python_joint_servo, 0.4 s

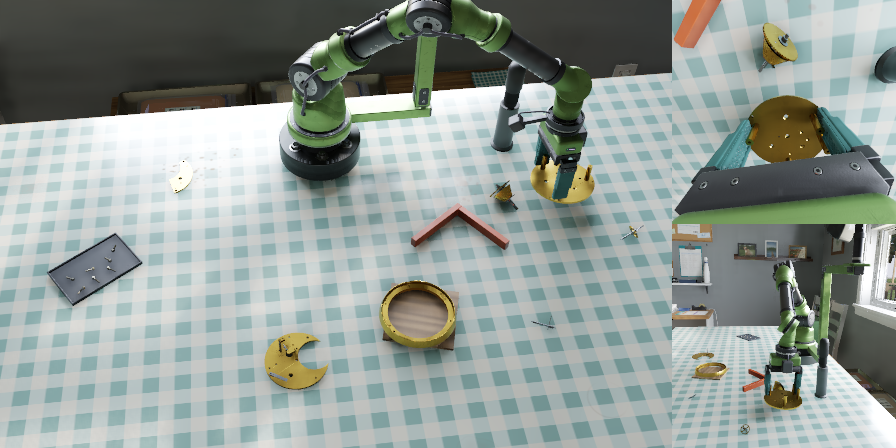R joints -50 40 29 92 -45 63 -21, 175 440 817, 7 0 -100, -100 -6 -7, 90. Camera 1229 -98 1974, -64 7 -76, 11 99 0
arm.servo_j([-0.864, 0.702, 0.505, 1.605, -0.779, 1.094, -0.372])
arm.gripper.move(0.090)

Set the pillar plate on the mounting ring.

arm.servo_j([-0.770, 0.642, 0.454, 1.672, -0.699, 1.040, -0.208])
arm.gripper.move(0.080)
